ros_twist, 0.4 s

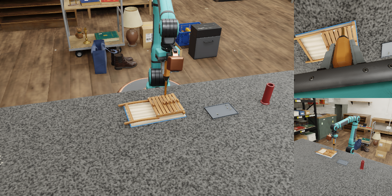R 443 -220 182, 0 0 -100, 27 96 0, 31. Base. Camera 1378 -928 855, -69 43 -58, 53 85 0

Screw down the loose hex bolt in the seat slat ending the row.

twist: {linear: {x: 0.001, y: 0.000, z: 0.064}, angular: {x: 0.00, y: 0.00, z: 0.00}}
gripper: {position: 0.021}
cmd_vel: {linear: {x: 0.000, y: 0.000}, angular: {z: 0.000}}
